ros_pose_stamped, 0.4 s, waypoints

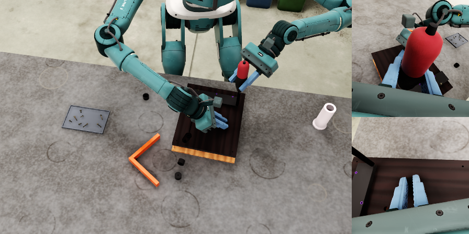R 552 -19 826, 3 71 -70, 100 -3 1, 11. L 491 21 958, 50 -72 -48, -82 -57 -1, 34. Base. Camera 1154 -239 1830, -54 6 -84, 10 100 0
right_pose: {position: {x: 0.5522, y: -0.0185, z: 0.8257}, orientation: {x: -0.662, y: -0.644, z: -0.278, w: 0.266}}
right_gripper: {position: 0.0114}
left_pose: {position: {x: 0.4910, y: 0.0214, z: 0.9576}, orientation: {x: 0.759, y: -0.402, z: 0.455, w: 0.235}}
left_gripper: {position: 0.0340}
base: {forward: 0.0000, left: 0.0000, turn_left: 0.000}

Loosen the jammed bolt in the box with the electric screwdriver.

right_pose: {position: {x: 0.5516, y: -0.0213, z: 0.8159}, orientation: {x: -0.664, y: -0.647, z: -0.270, w: 0.260}}
left_pose: {position: {x: 0.4911, y: 0.0213, z: 0.9543}, orientation: {x: 0.762, y: -0.394, z: 0.451, w: 0.247}}
left_gripper: {position: 0.0101}
base: {forward: 0.0000, left: -0.0001, turn_left: 0.000}
